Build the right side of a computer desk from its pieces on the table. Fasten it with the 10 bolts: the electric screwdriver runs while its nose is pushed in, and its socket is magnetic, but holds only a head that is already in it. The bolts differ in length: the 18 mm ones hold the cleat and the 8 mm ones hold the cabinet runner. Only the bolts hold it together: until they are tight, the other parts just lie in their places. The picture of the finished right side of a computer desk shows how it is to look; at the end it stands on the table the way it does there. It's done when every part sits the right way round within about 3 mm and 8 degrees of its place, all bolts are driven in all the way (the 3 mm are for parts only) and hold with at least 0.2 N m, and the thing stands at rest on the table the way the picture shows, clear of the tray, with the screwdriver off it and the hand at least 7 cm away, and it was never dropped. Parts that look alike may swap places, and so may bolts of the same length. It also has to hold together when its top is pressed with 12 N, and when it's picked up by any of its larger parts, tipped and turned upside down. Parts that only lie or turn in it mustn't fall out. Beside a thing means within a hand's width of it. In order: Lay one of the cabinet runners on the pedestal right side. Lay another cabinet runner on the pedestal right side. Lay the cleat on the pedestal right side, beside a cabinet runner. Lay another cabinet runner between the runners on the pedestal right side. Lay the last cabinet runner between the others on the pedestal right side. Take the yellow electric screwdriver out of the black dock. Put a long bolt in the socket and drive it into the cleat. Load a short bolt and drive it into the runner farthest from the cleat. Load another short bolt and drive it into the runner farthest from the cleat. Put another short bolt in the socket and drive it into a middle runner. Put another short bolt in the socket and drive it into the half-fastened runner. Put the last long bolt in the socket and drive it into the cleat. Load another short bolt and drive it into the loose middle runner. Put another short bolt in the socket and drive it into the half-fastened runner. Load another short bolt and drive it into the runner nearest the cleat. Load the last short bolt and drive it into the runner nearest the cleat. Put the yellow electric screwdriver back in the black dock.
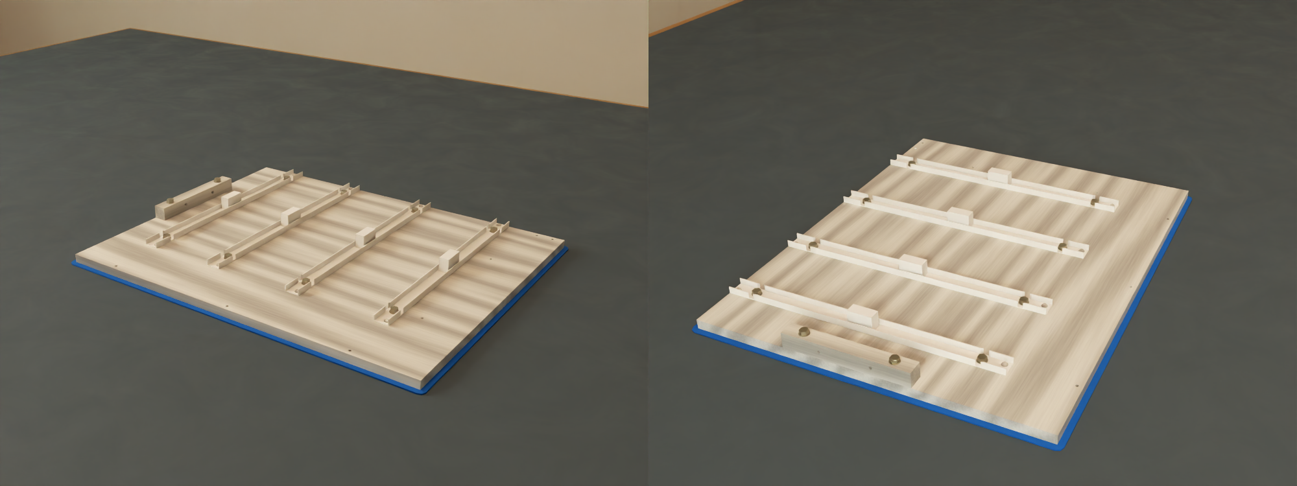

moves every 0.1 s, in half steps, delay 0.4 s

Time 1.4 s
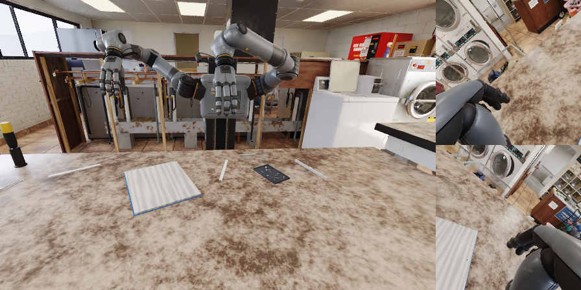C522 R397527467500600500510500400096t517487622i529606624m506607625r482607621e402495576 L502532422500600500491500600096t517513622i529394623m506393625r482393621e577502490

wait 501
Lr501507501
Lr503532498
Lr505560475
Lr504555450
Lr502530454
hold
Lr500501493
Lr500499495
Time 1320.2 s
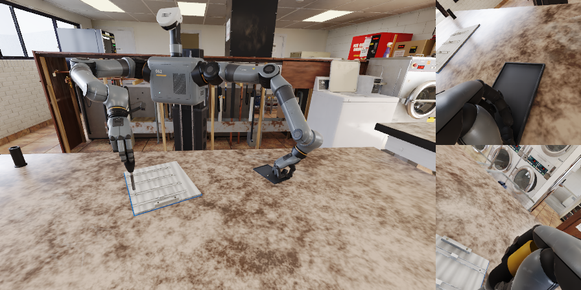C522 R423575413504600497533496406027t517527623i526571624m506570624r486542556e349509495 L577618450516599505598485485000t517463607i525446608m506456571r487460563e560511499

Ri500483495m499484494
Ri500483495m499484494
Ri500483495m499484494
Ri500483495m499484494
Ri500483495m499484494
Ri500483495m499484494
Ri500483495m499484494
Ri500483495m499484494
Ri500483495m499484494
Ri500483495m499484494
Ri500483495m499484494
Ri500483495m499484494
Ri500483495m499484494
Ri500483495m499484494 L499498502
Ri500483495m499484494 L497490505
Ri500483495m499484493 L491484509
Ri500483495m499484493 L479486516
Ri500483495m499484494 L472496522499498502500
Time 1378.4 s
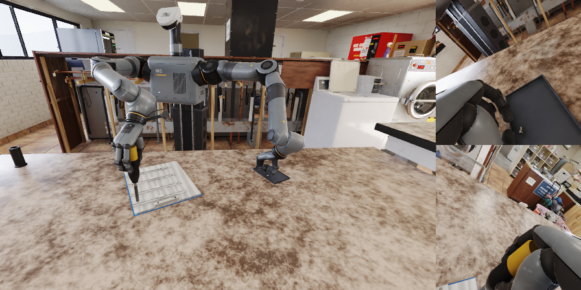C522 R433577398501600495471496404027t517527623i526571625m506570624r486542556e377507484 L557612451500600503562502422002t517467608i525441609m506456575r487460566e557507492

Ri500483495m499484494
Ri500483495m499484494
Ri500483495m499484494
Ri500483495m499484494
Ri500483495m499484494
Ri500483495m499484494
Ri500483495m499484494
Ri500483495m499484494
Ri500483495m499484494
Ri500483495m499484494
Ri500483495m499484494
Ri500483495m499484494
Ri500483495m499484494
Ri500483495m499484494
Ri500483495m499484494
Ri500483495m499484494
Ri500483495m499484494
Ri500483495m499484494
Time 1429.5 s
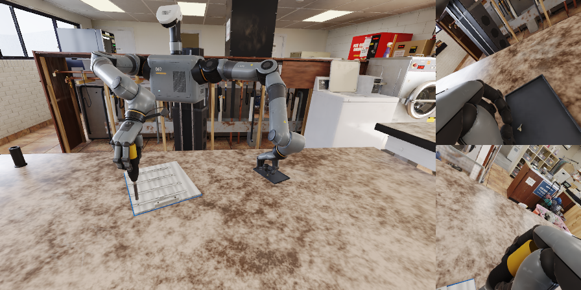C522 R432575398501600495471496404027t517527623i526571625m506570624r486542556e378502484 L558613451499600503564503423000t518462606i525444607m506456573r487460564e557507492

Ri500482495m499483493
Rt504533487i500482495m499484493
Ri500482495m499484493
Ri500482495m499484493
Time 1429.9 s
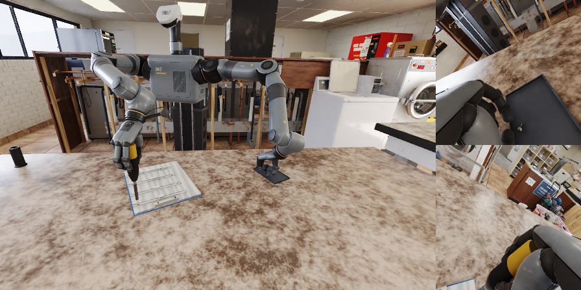C522 R432575398501600495471496404027t517527623i526571625m506570624r486542556e378502484 L558613451499600502564503423002t517466607i525441609m506456575r487460567e557507492

Ri500482495m499484494
Ri500482495m499484494
Ri500482495m499484494
Ri500482495m499484493
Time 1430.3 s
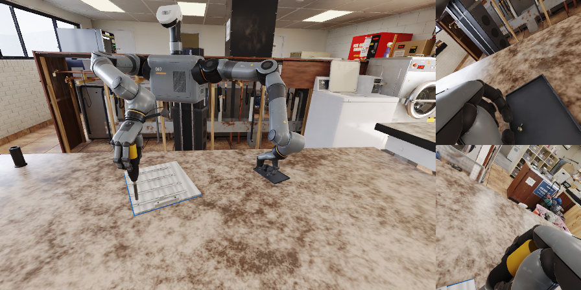C522 R432575398501600495471496404027t517527623i526571625m506569624r486542556e378502484 L558613451499600502564503423002t517466607i525441609m506456575r487460567e557507492

Ri500482495m499484493
Ri500482495m499484493
Ri500482495m499484494
Ri500482495m499484494
Ri500482495m499484494
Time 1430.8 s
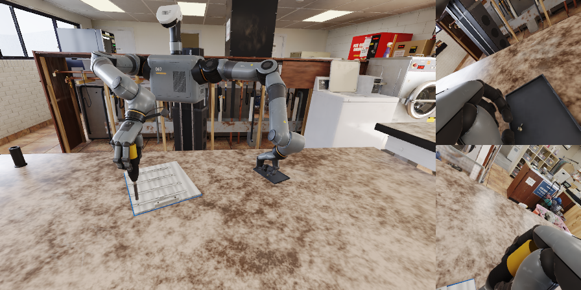C522 R432575398501600495471496404027t517527623i526571625m506569624r486542556e378502484 L558613451499600502564503423002t517466607i525441609m506456575r487460567e557507492

Ri500482495m499484493
Ri500482495m499484493
Ri500482495m499484493
Rt503533487i500482495m499484494
Ri500482495m499484494
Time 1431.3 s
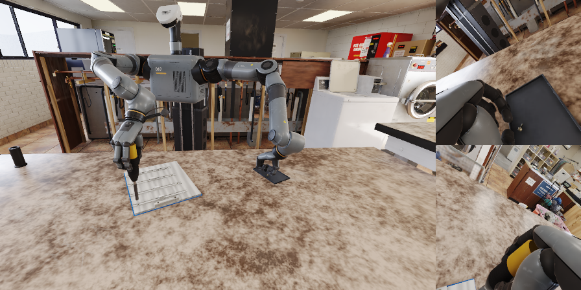C522 R432575398501600495471496404027t517527623i526571625m506570624r486542556e378502484 L558613451499600502564503423002t517466607i525441609m506456575r487460567e557507492

Ri500482495m499484494
Ri500482495m499483493
Ri500482495m499483493
Ri500482495m499483493
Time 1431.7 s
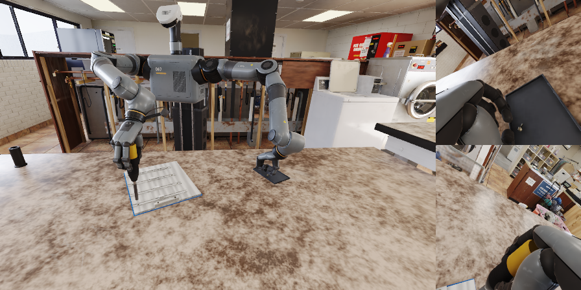C522 R432575398501600495471496404027t517527623i526571625m506570624r486542556e378502484 L558613451499600502564503423002t517466607i525441609m506456575r487460567e557507492

Ri500482495m499483493
Ri500482495m499483493
Ri500482495m499483493
Ri500482495m499483493
Rt505533487i500482495m499483493
Ri500482495m499483493 L499498502500502500500t500502500i500498500
Ri500482495m499483493 L499500502500510500500
Rt504533487i500482495m499483493 L501502503500522500500
Ri500482495m499484493 L502504505500534500500
Ri500482495m499483493 L503506508500544500500
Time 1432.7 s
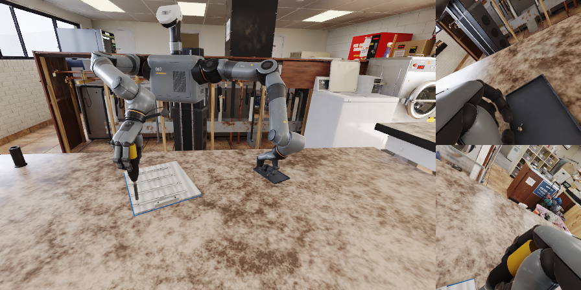C522 R432575398501600495471496404027t517527623i526571625m506570624r486542556e378502484 L558613451499600503563503423002t517466607i525441609m506456575r487460567e557507492

Ri500482495m499484493 L503506508500548500500
Ri500482495m499484493 L503506508500548500500
Ri500482495m499484493 L503506508498542499500
Ri500482495m499484494 L504506506498532499500e497494496
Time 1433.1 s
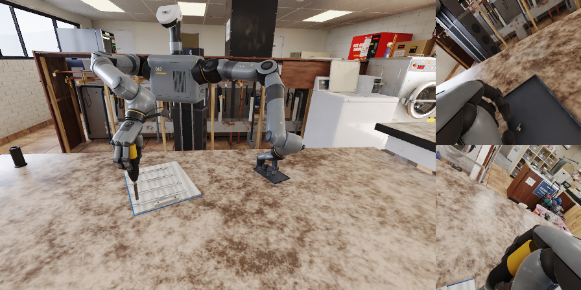C522 R432575398501600495471496404027t517527623i526571625m506570624r486542556e378502484 L558613452499600503550503414004t517468607i525439609m506456575r487460567e556508491

Ri500482495m499484494 L503510504501518498500
Ri500482495m499484494 L501512503
Ri500482495m499484493
Ri500482495m499484493
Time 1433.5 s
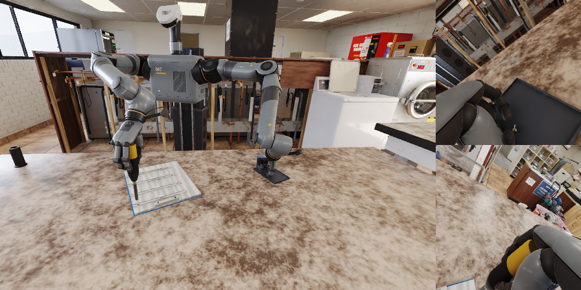C522 R432575398501600495471496404027t517527623i526571625m506570624r486542556e378502484 L559615454500600502515502401004t517468607i525439609m506456575r487460567e556508491

Ri500482495m499484493
Ri500482495m499484493
Ri500482495m499484494
Ri500482495m499484494 L500500500
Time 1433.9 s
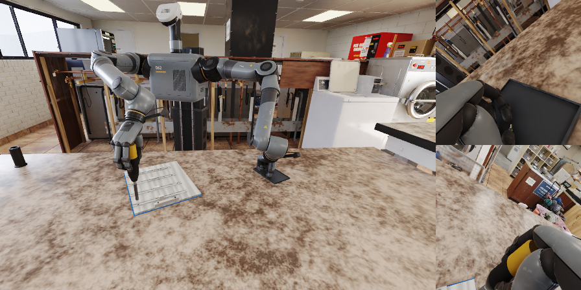C522 R432575398501600495471496404027t517527623i526571625m506570624r486542556e378501484 L559617454501600503509503400004t517468607i525439609m506456575r487460567e555509490

Ri500482495m499484494 L499502502
Ri500482495m499484493 L499502502
Ri500482495m499484493 L499502502
Ri500482495m499484493 L499502502
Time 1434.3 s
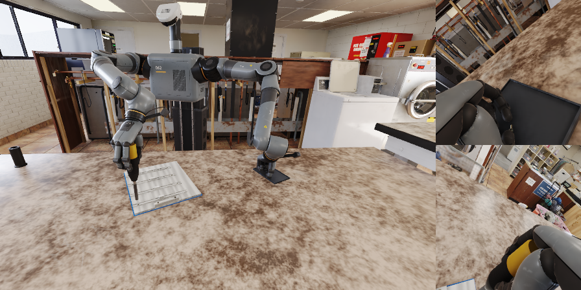C522 R432575398501600495471496404027t517527623i526571625m506570624r486542556e378501484 L559617454501600503510503401004t517468607i525439609m506456575r487460567e555509490

Ri500482495m499484494 L500504500
Ri500482495m499484494
Ri500482495m499484494 L499498502
Ri500482495m499484493 Lt500501501
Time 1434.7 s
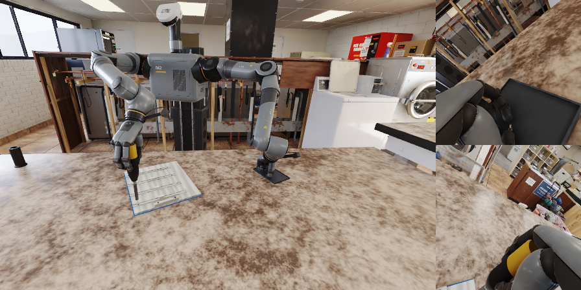C522 R432575398501600495471496404027t517527623i526571625m506570624r486542556e378501484 L559617454501600503510503401004t517468607i525439609m506456575r487460567e555509490

Ri500482495m499484493 L500500500
Ri500482495m499484493
Ri500482495m499484494
Ri500482495m499484494
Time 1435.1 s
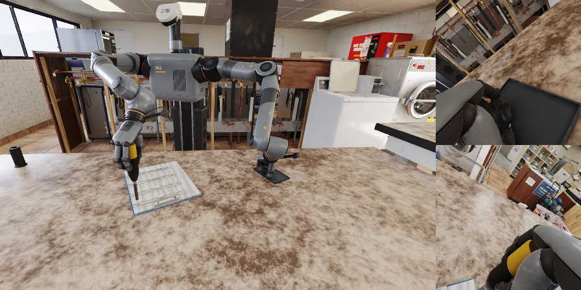C522 R432575398501600495471496404027t517527623i526571625m506570624r486542556e378501484 L559617454501600503510503401004t517468607i525439609m506456575r487460567e555509490

Ri500482495m499484494 Lt500501500
Ri500482495m499484493
Ri500482495m499484493
Ri500482495m499484493
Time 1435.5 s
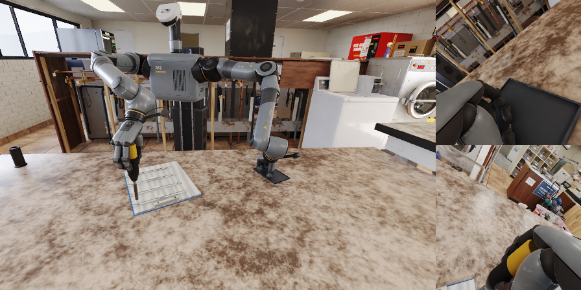C522 R432575398501600495471496404027t517527623i526571625m506570624r486542556e378501484 L559617454501600503510503401004t517468608i525439609m506456575r487460567e555509490

Ri500482495m499484494
Ri500482495m499484494
Rt503533487i500482495m499484494
Ri500482495m499484493 Lt499501501
Ri500482495m499483493
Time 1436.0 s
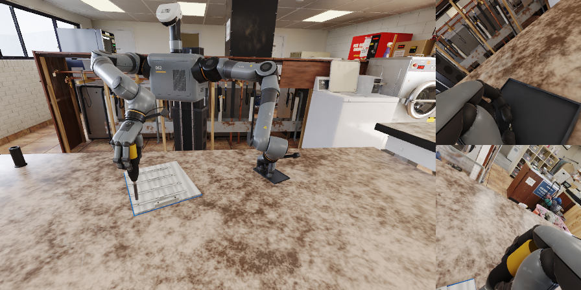C522 R432575398501600495471496404027t517527623i526571625m506570624r486542556e378501484 L559617454501600503510503401004t518468607i525439609m506456575r487460567e555509490

Ri500482495m499483493 Lt499502501
Ri500482495m499483493 Lt500496500i500505500
Ri500482495m499483493
Ri500482495m499483493 L498502499t500496500i500505500
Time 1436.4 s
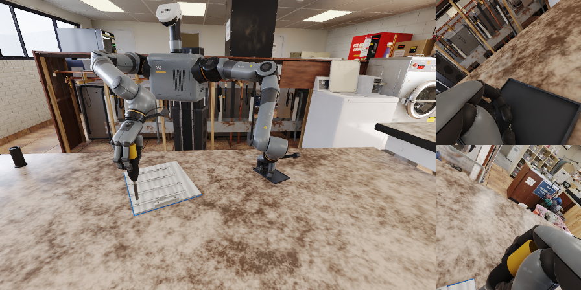C522 R432575398501600495471496404027t516527623i526571625m506570624r486542556e378501484 L559617454501600503510503401004t517468608i525439609m506456575r487460567e555509490

Rt505533487i500482495m499483493 Lt500497500i500505500
Ri500482495m499483493 L499502502t500502500i500501500
Ri500482495m499483493 Lt500500499i500502498m500500499r500500499
Ri500482495m499484493 Lt500498499i500502498m500500497r500500497
Rt504533487i500482495m499484493
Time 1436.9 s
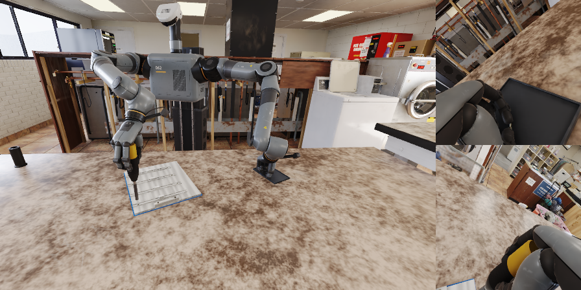C522 R432575398501600495471496404027t516527623i526571625m506570624r486542556e378501484 L559618454501600503510503401000t518465607i525443609m506456575r487460567e555509490

Ri500482495m499484493 Li500502500m500500497r500500497
Ri500482495m499484494 Lm500500497
Ri500482495m499484494 Lm500500497r500499498
Ri500482495m499484494 L500498500i500501500
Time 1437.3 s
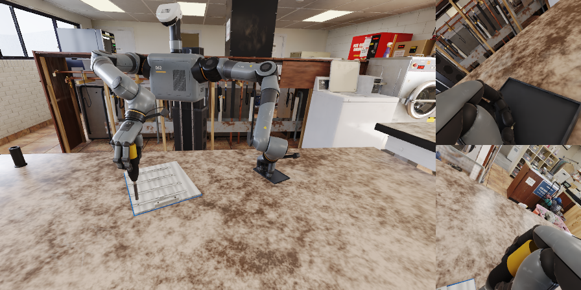C522 R432575398501600495471496404027t517527623i526571625m506570624r486542556e378501484 L559618454501600503510503401000t518463607i525447608m506456573r487460565e555509490

Ri500482495m499484493 Lt500499500
Ri500482495m499483493
Ri500482495m499484493 Lt500499500i500501500
Ri500482495m499484493 Lt500499500
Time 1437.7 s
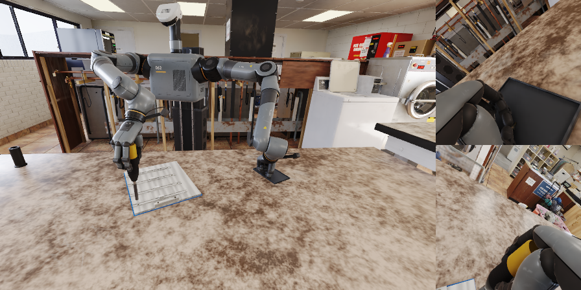C522 R432575398501600495471496404027t517527623i526571625m506570624r486542556e378501484 L559618454501600503510503401000t518462606i524448608m506456570r487459562e555509490

Ri500482495m499484493
Ri500482495m499484494 Lt500499500
Ri500482495m499484494 Li500501500
Ri500482495m499484494
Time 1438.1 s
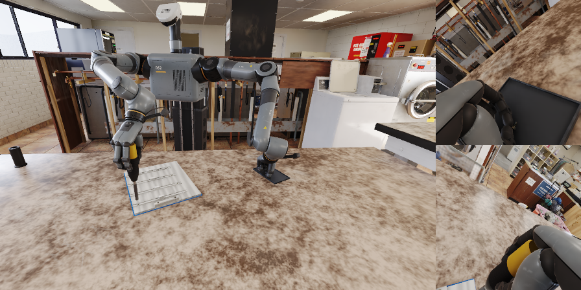C522 R432575398501600495471496404027t517527623i526571625m506570624r486542556e378501484 L559618454501600503510503401000t518462607i524449608m506456569r487459562e555509490

Ri500482495m499484493 Lt500499500
Ri500482495m499484493
Ri500482495m499484493
Ri500482495m499484494 Li500500499
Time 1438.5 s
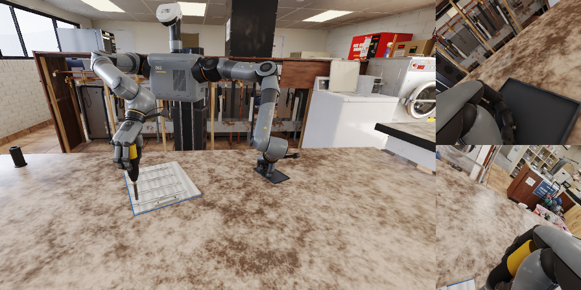C522 R432575398501600495471496404027t517527623i526571625m506570624r486542556e378501484 L559618454501600503510503401000t518461607i524449608m506456569r487459562e555509490

Ri500482495m499484494 Lt500503500i501495500m500500503r500501502
Ri500482495m499484494 Lt500507501i501491501m500500505r500501504
Ri500482495m499484493 Lt500507501i501491501m500500505r500501505
Ri500482495m499484493 Lr500500503
Ri500482495m499484493 L499500502t499504500
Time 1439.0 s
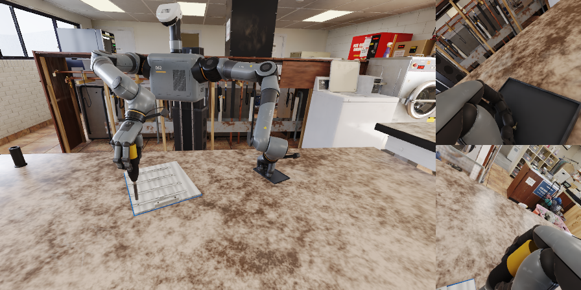C522 R432575398501600495471496404027t517527623i526571625m506570624r486542556e378501484 L559618454501600503510503401000t518461607i524449608m506456569r487459562e555509490

Ri500482495m499484494
Ri500482495m499484494
Ri500482495m499484494 Lt499502501
Ri500482495m499484493
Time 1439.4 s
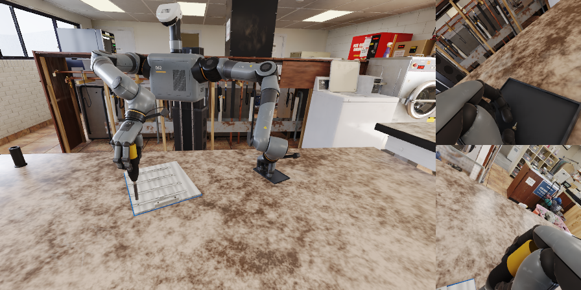C522 R432575398501600495471496404027t517527623i526571625m506570624r486542556e378501484 L559618454501600503510503401003t518467607i525439609m506456574r487460567e555509490

Ri500482495m499484493 L500494500
Ri500482495m499484493 L500488500t499502501
Ri500482495m499484494 L500490500t500500501
Ri500482495m499484494 Lt500499500
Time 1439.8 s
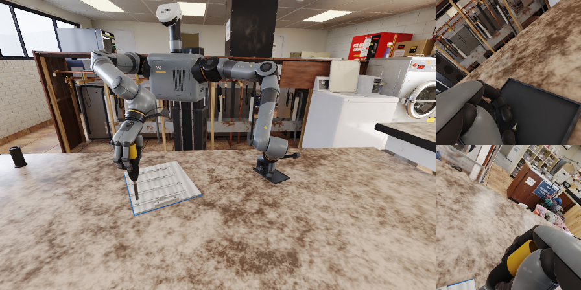C522 R432575398501600495471496404027t517527623i526571625m506570624r486542556e378501484 L559618454501600503510503401005t517469607i525439609m506456575r487460567e555509490

Ri500482495m499484494 L501498503
Ri500482495m499484493
Ri500482495m499484493
Ri500482495m499484493
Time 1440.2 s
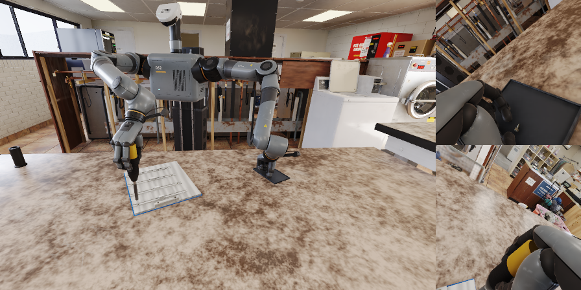C522 R432575398501600495471496404027t517527623i526571625m506570624r486542556e378501484 L559616454501600503510503401006t517470608i525439609m506456575r487460567e556508490

Ri500482495m499484494 L500498500
Ri500482495m499484494
Ri500482495m499484494
Ri500482495m499484493
Ri500482495m499484493
Ri500482495m499484493
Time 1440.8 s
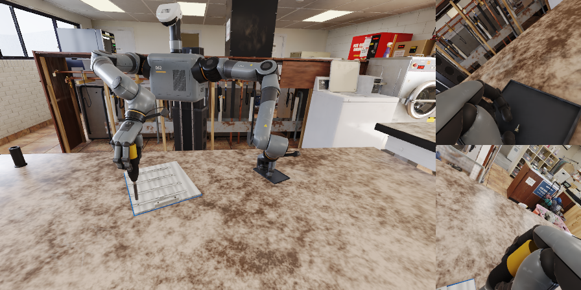C522 R432575398501600495471496404027t517527623i526571625m506570624r486542556e378501484 L559616454501600503510503401005t517469608i525439609m506456575r487460567e556508490

Ri500482495m499484494
Ri500482495m499484494
Ri500482495m499484494
Ri500482495m499484493
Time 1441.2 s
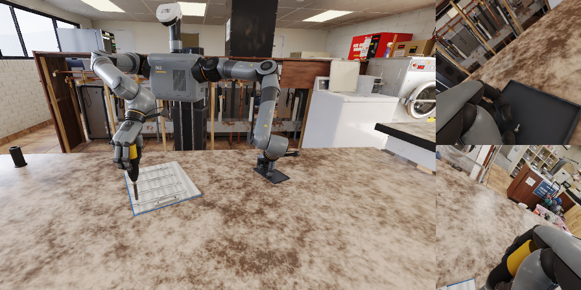C522 R432575398501600495471496404027t517527623i526571625m506570624r486542556e378501484 L559616454501600503510503401005t517469608i525439609m506456575r487460567e556508490

Ri500482495m499484493
Ri500482495m499484493
Ri500482495m499484494
Ri500482495m499484494
Ri500482495m499484494
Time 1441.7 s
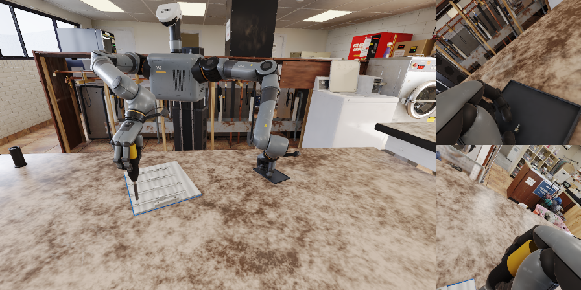C522 R432575398501600495471496404027t517527623i526571625m506570624r486542556e378501484 L559616454501600503510503401005t517469608i525439609m506456575r487460567e556508490

Ri500482495m499484493
Ri500482495m499484493
Ri500482495m499484493
Ri500482495m499484494
Ri500482495m499484494
